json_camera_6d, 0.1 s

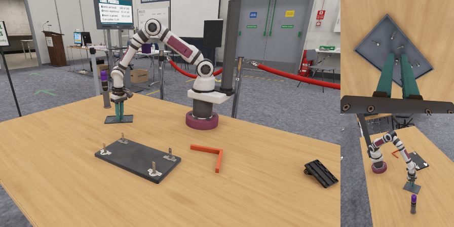R -275 21 1158, -6 90 43, -65 29 -71, 13. Camera 1232, 0 -93 -38
{"arm": {"position": [-0.275, 0.021, 1.158], "rotation": [0.759, 0.320, -0.566, -0.648, 0.288, -0.705], "gripper": 0.013}}

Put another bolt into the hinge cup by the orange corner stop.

{"arm": {"position": [-0.275, 0.023, 1.159], "rotation": [0.759, 0.320, -0.567, -0.648, 0.287, -0.705], "gripper": 0.000}}
